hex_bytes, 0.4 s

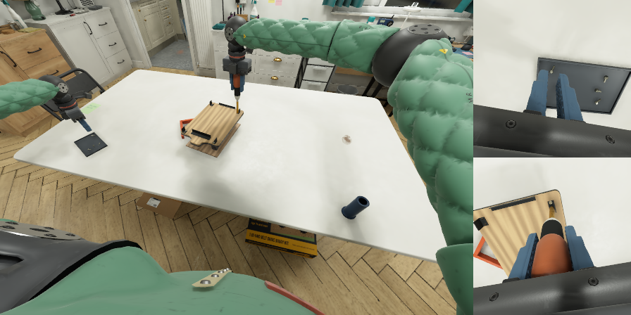R 5 384 737, 2 100 -3, 90 -3 -43, 34. L -729 549 653, -1 100 0, 70 0 -71, 13. Camera 603, 0 76 65, 100 0 0

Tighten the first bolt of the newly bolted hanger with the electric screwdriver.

800801800800800800FFF801800800800800800E26
